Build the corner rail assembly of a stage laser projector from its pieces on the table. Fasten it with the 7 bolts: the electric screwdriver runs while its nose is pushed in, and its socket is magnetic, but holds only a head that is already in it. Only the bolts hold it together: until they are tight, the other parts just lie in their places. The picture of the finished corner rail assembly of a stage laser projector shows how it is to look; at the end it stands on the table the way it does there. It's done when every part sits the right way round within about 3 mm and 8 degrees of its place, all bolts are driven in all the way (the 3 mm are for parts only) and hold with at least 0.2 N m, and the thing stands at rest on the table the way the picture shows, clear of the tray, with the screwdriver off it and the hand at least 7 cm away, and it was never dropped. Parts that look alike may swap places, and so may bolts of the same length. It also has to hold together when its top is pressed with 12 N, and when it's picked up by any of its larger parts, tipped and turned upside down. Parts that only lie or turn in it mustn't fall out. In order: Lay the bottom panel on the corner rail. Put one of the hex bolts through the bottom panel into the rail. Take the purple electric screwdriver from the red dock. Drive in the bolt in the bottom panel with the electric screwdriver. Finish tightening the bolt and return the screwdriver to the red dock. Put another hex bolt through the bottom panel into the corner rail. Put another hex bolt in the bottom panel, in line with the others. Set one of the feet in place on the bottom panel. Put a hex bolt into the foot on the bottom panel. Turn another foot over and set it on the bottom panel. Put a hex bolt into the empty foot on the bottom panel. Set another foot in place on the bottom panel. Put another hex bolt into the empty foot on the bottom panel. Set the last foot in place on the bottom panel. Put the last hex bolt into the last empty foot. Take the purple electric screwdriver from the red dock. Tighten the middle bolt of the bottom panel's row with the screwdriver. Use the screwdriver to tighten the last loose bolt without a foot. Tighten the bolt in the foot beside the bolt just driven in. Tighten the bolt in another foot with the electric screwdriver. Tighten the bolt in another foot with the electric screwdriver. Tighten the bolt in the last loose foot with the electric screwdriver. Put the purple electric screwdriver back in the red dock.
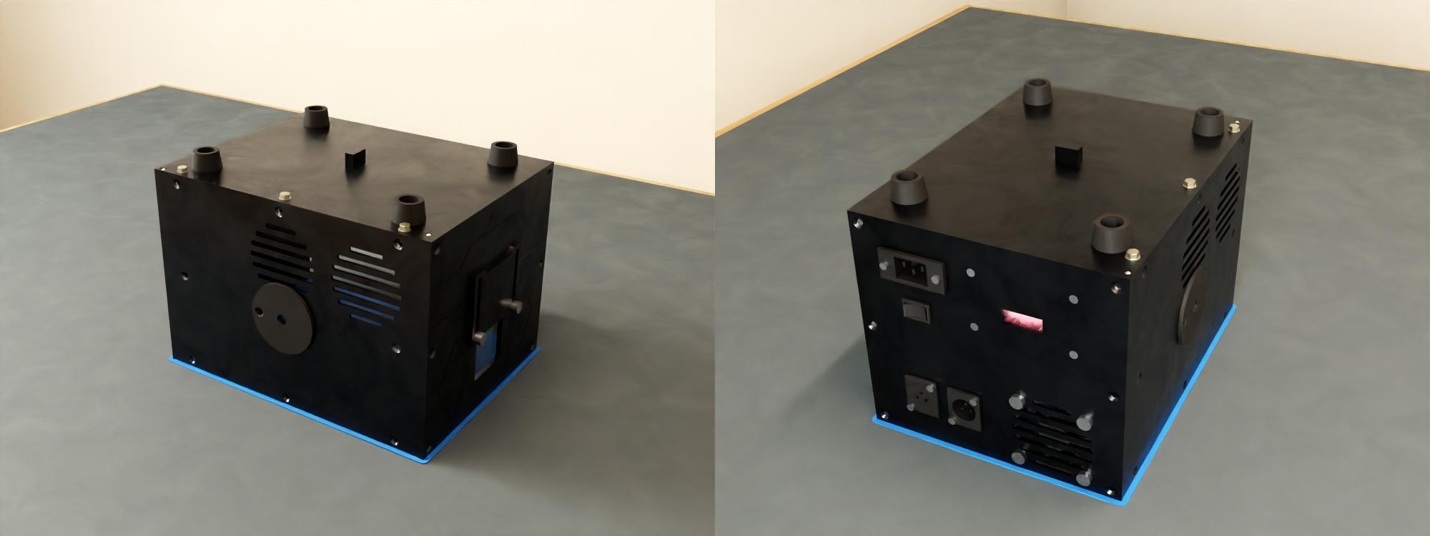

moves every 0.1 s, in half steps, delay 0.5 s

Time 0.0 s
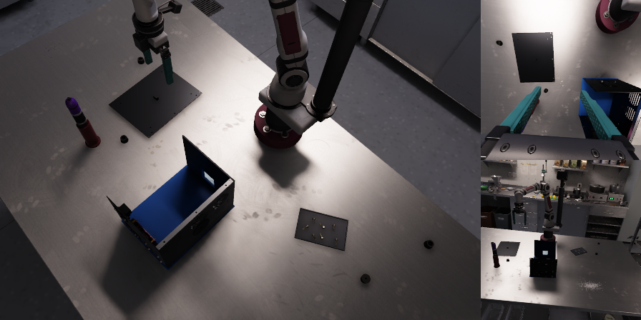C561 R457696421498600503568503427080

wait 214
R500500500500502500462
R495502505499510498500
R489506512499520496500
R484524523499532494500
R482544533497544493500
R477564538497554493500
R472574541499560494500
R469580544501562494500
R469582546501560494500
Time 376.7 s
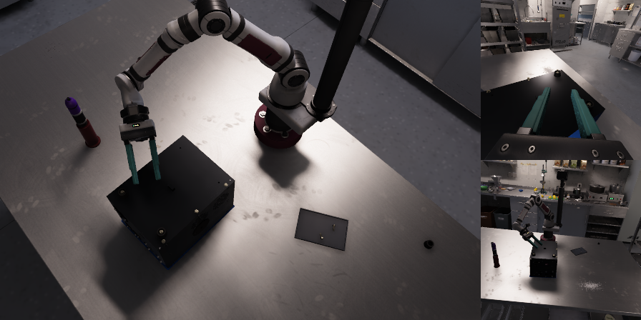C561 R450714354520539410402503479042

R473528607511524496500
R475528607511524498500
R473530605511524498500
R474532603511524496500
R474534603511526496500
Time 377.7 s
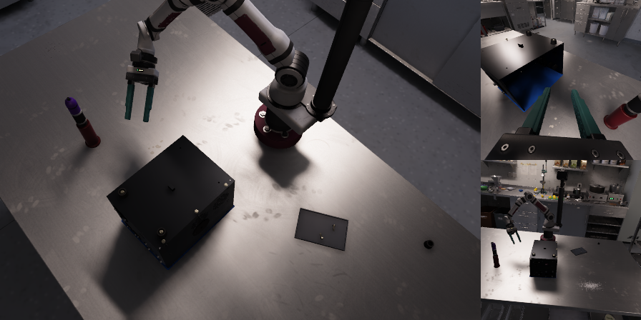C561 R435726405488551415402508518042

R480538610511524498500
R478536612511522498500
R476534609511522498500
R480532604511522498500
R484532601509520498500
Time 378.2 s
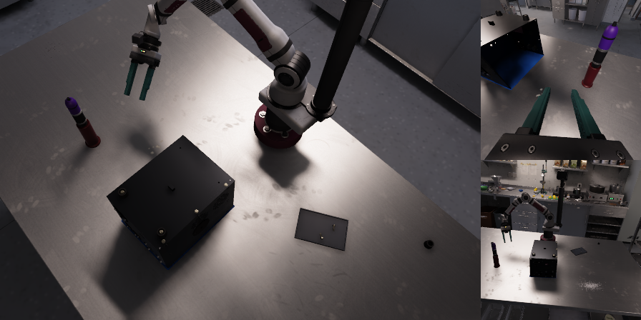C561 R429735433472558423408508539042

R490534602509520498500
R494536605508518500500
R495536608508518500500
R496536604508518500500
R495538600508518500500
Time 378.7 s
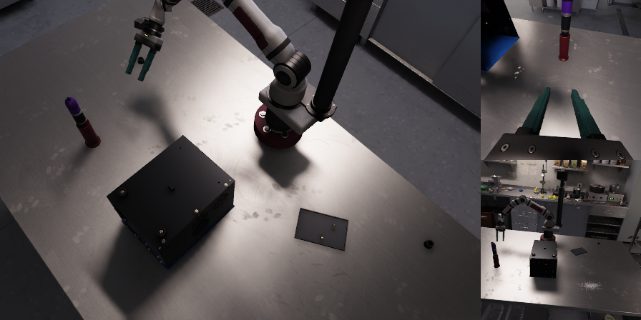C561 R423744461460564434417505556042

R495538581506516499500
R495532554504512499500
R497522530504508499500
R499512514
hold
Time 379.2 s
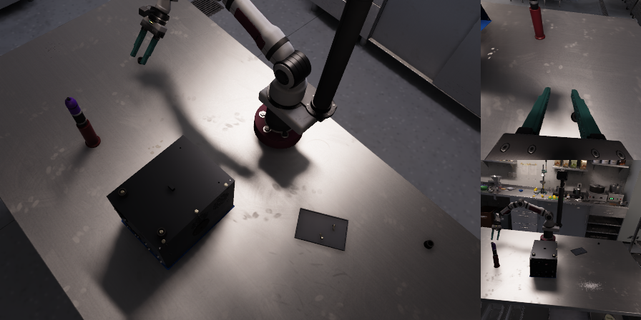C561 R421754490451568446427502569042

hold
hold
hold
hold
hold
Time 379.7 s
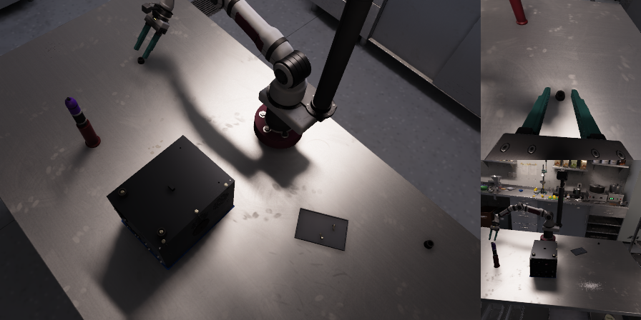C561 R421760500448570451432501574042

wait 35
R500510498
R500524498500502500500
R497530495
R491528494
R491524494
R493520496
R497514497
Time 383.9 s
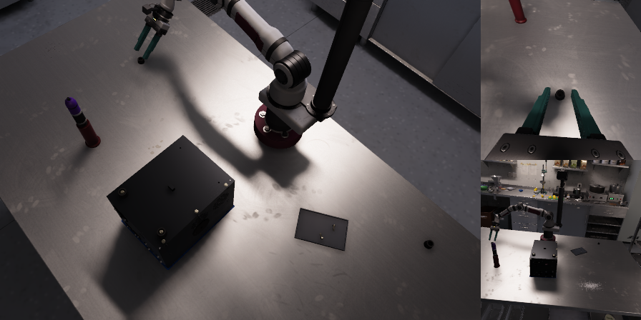C561 R421762500448570452433501574042

hold
hold
hold
hold
hold
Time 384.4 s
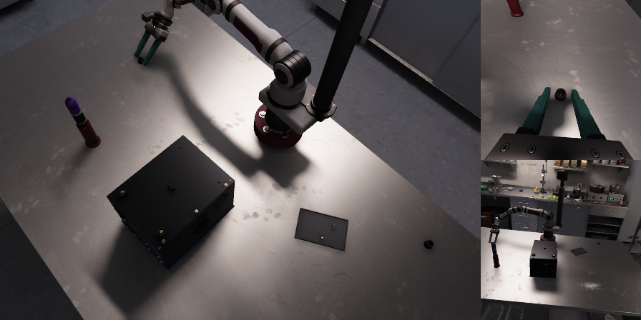C561 R419768499448570452433501574042

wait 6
R500500500500500500460
R500500500500500500460
R500500500500500500460
R500500500500500500463
hold
hold
hold
hold
hold
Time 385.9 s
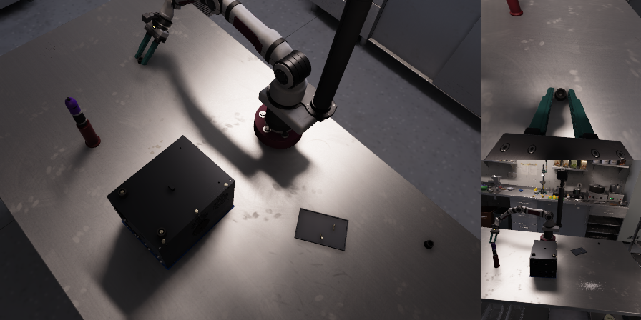C561 R419768499448570452433501574024

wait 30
R502494492
R505482481500496500500
R512468460500494500500
R521458435500490500500
R532456415498488500500
R539456404498486500500
R543458403499486498500
R546460402497484497500
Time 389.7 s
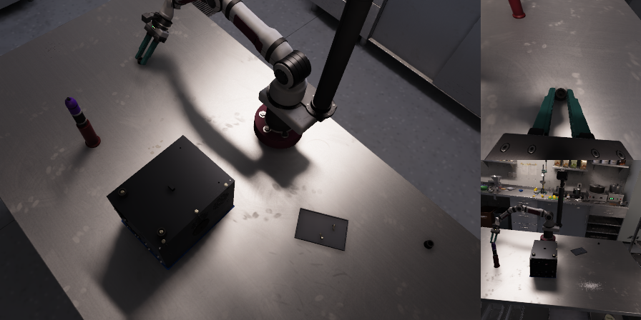C561 R419766496448570452432500574024

R545460404496482499500
R543460405498482500500
R544460408498482500500
R549460407496482499500
R551462407497480497500
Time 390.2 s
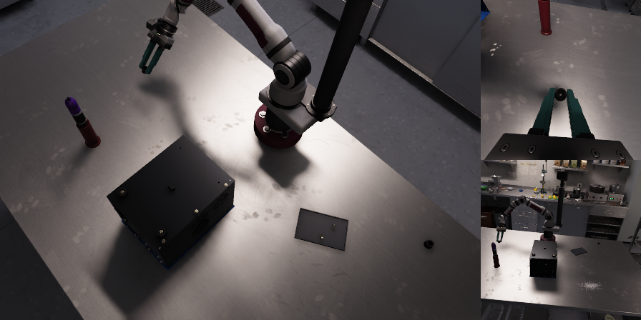C561 R430754472453571447425500566024

R549462407499480498500
R548462409498478500500
R547462413496476499500
R549458413496474499500
R549454413498474500500
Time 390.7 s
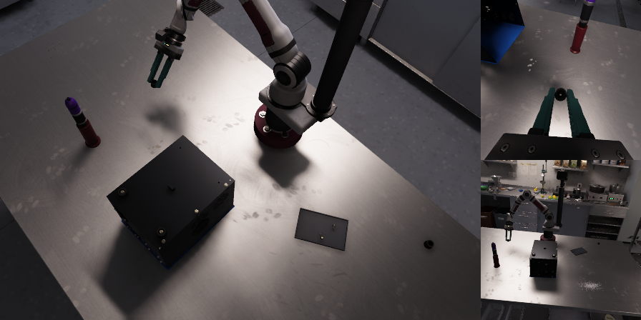C561 R442743448461570441417500555024

R549452413498474500500
R548454411496472499500
R544454410496470499500
R536452408496470499500
R529452404496470499500
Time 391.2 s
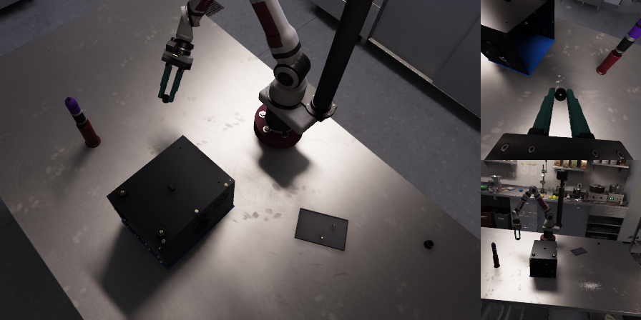C561 R454734427472570435408500540024

R524456399496470499500
R518466397496472499500
R513480402496474499500
R508498422496480499500
R503514451498486500500
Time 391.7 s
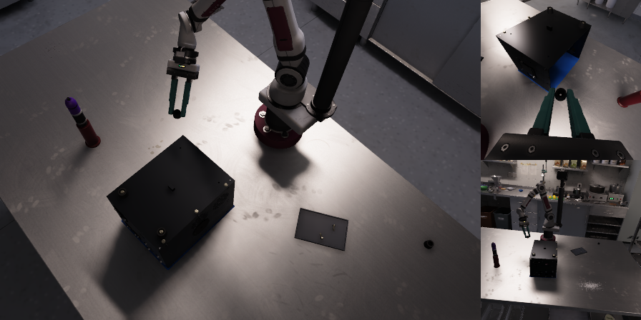C561 R466721401490571430401500514024

R499518477
R500510492
hold
R500500500
hold
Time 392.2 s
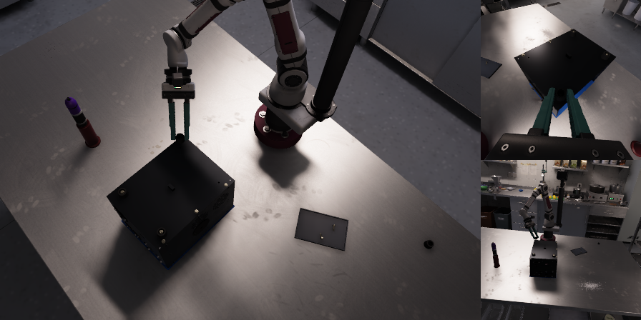C561 R469718381504570429400501495024

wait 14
R498510500
R496520499
R498520500
R500512500
R500506498
hold
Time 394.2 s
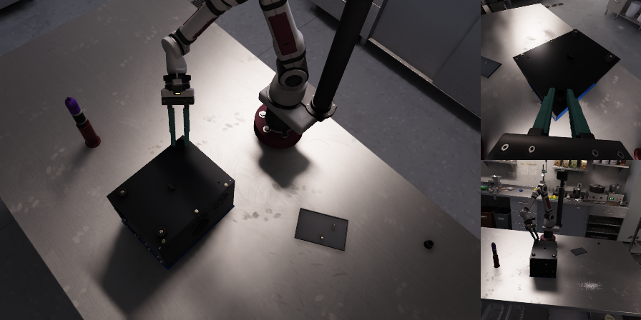C561 R469720379505570428400501493024

hold
hold
hold
R500502500500498500514
R500502500500498500508
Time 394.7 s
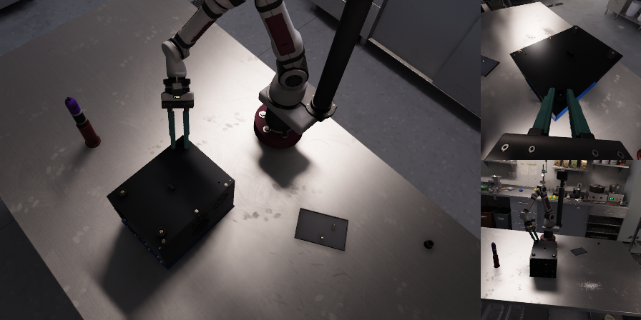C561 R469723379505570428400501493024

hold
hold
R500500498
R499488498
R499474498
R499468498
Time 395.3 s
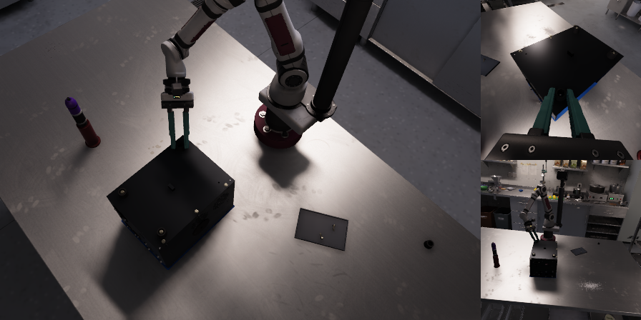C561 R469723379506570429400501493031

R500470498
R500480498
hold
hold
hold
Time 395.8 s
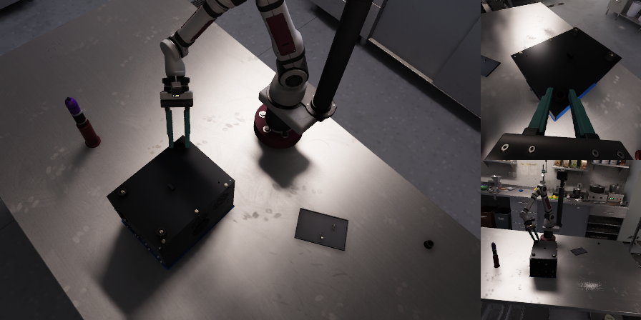C561 R468720378506570429400501493032

hold
hold
hold
hold
hold
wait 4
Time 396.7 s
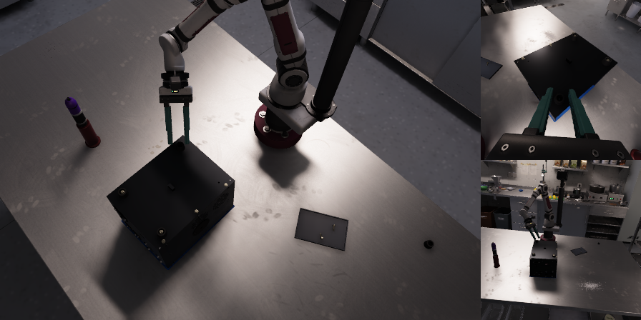C561 R468716378506570429400501493032

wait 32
R504494499500498502491
R514484495499490506500
R533480489500478510500
R561488486502464517500
R585500481503454523500
R596510477502446527500
R596518477502442527500
R591524480501440529500
R584526483501438529500
R578526482501438529500
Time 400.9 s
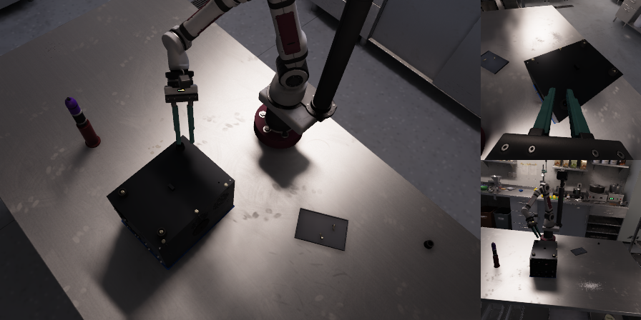C561 R476713376511571430403493478023

R573528480502440527500
R569532479502440527500
R565536478503438530500
R561538475501440529500
R562538473501440529500
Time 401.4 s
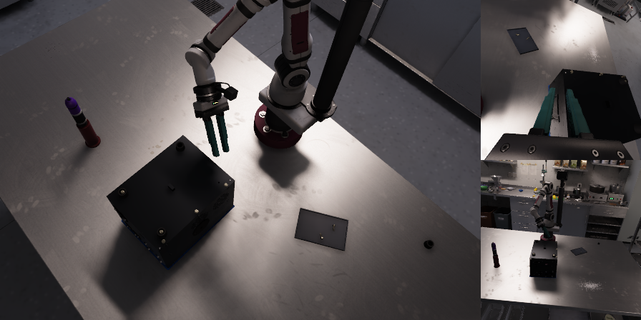C561 R502719370525577442434469431023

R562536473501440529500
R560536473501440529500
R561536467501440529500
R565538462501440529500
R568542454499440529500
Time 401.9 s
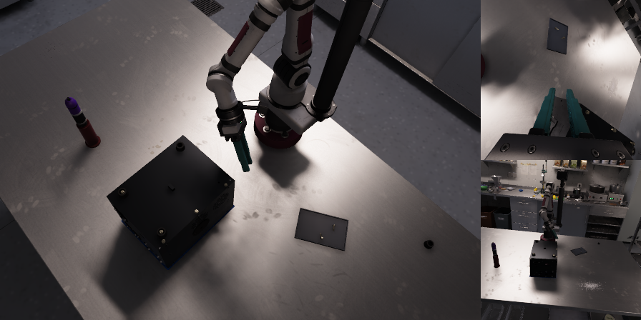C561 R518726365531585457482461410023

R571546451499440529500
R574548450500442527500
R574546450500446525500
R572544447501450523500
R573542445499452522500
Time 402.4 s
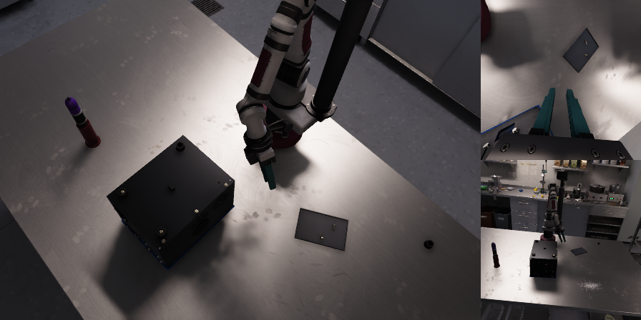C561 R536738357523594476546468417023

R574544446499454520500
R576544448500458518500
R572546455500462516500
R557542466499470514500
R538536480498478510500
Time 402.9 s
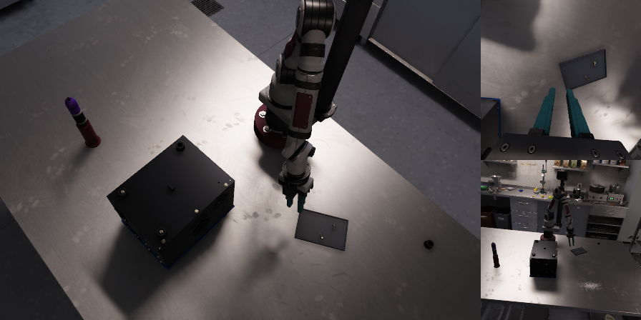C561 R554750344509599486585486450023

R521524491499486504500
hold
R502502499498498500500
hold
hold
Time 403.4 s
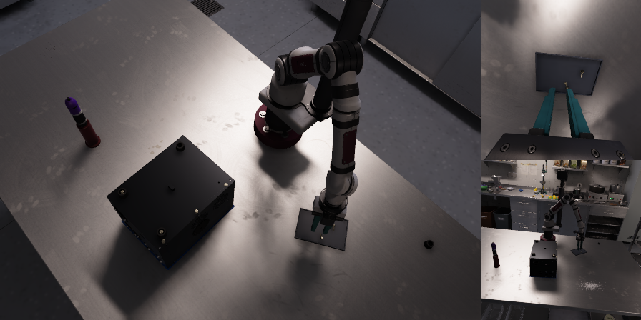C561 R570761334497599488598500479023

hold
hold
hold
hold
hold
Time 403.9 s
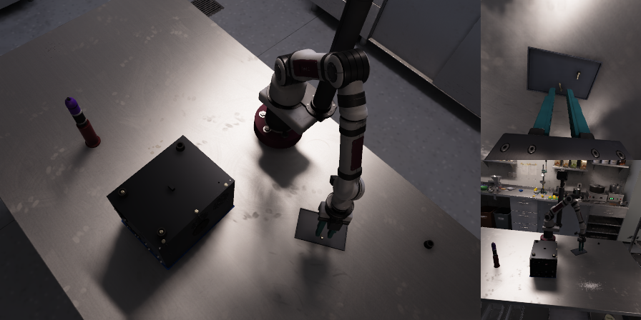C561 R573764333496599487599502485023

hold
hold
hold
hold
hold
hold
hold
hold
hold
hold
hold
hold
hold
hold
hold
hold
hold
hold
hold
hold
hold
hold
hold
hold
hold
hold
hold
hold
hold
hold
hold
hold
hold
hold
hold
hold
R498500501
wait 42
R500504500500498500495
R502512500500494500500
R502518500500490500500
R502520500500492500500
R500518500500496500500
R500514498
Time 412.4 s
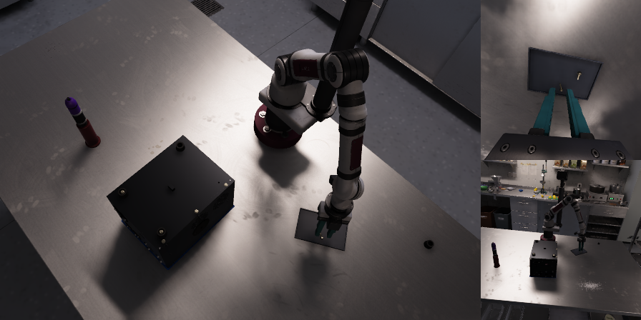C561 R572764333496599487599502485023

R500510500
hold
R502502500
hold
hold
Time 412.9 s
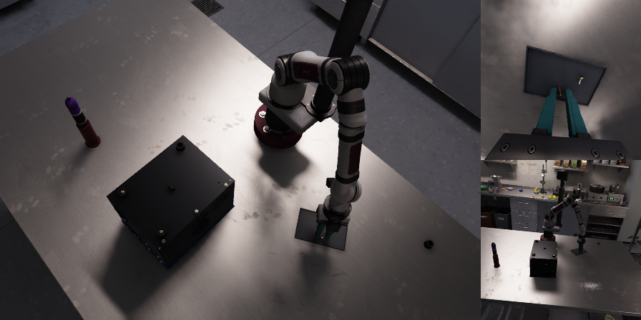C561 R573769333497599487600502491018

R500502500
hold
hold
hold
hold
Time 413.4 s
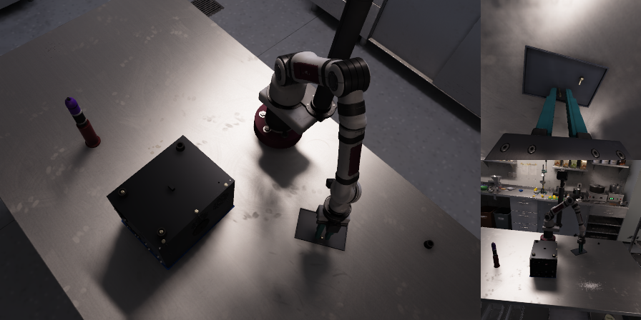C561 R573769333496599487600502491018

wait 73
R500500500
R500492500
R501480502500500500505
R514476511500502500500
R527476523500506500500
R539482534500510500500
R544488539500512500500
R538498532502510499500
R524504522502506499500
R512504511
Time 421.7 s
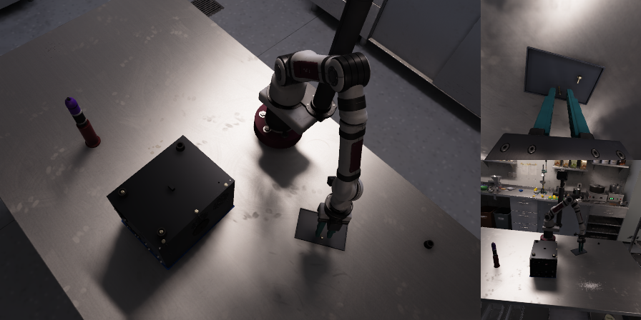C561 R575765335496599487599502490023

hold
hold
hold
hold
hold
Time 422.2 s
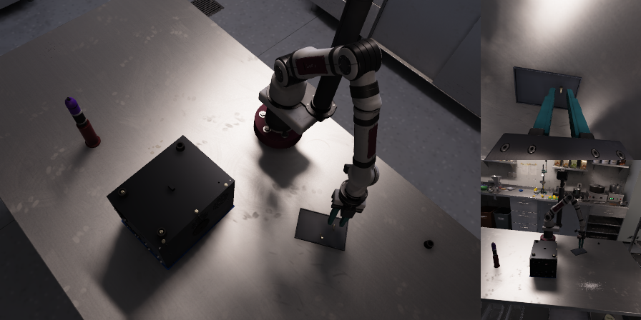C561 R583764342495599487598502482023

hold
hold
hold
hold
hold
hold
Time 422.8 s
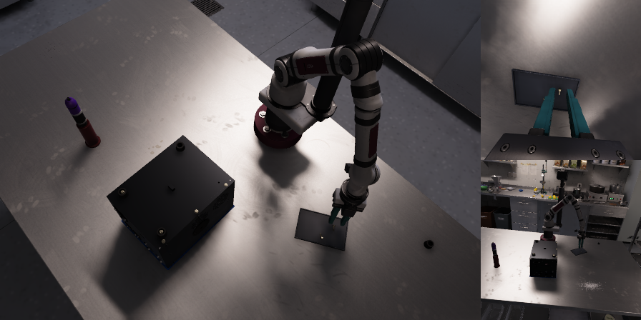C561 R583764342496599487598502482023

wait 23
R500502500500500500495
R498510501500498500500
R497518503500496500500
R495520503500494500500
R496520501
R498516501
R500510500
hold
R500502500
hold
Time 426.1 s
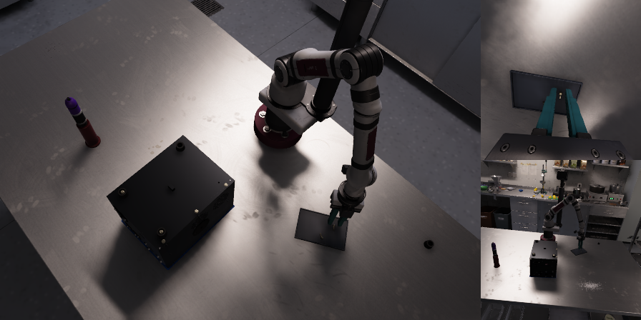C561 R583768343496599487599502485018

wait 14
R500500500
R500498498
hold
R500500498
R500502498
hold
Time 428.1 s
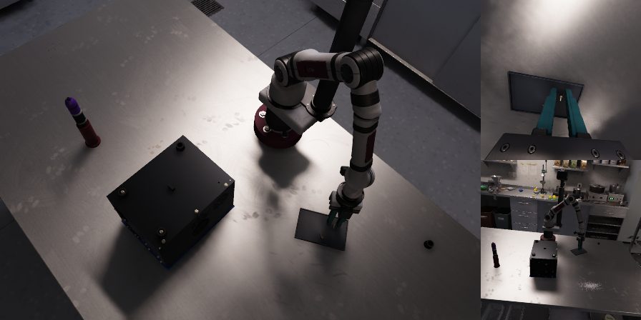C561 R583769343496599487599502485017

hold
hold
hold
R500500500500500500483
hold
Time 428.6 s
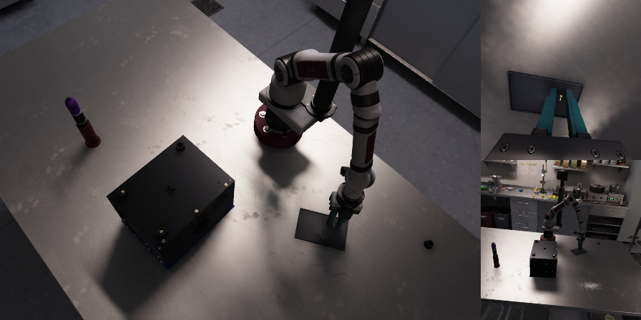C561 R583769343496599487599502485018

R502502500
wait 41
R498500501
R491490504506498501500
R480476508512496501500
R461464517522494503500
R443456525528490504500
R430454535536488504500
